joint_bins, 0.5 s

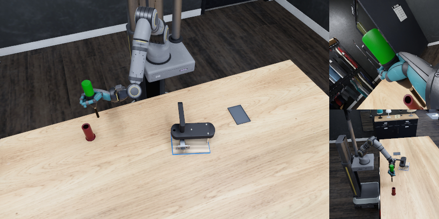R joints 34 36 1 100 71 -71 44, 414 -448 1019, 50 -86 -7, -86 -50 5, 0, tips 13 42 100, 19 48 102, 4 32 100. Torso joints 502. Base. Camera 1124 -361 1789, -58 22 -79, 35 94 0

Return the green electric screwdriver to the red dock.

128 133 127 127 126 127 133 0 128 128 128 128 128 128 128 128 128 128 128 128 128
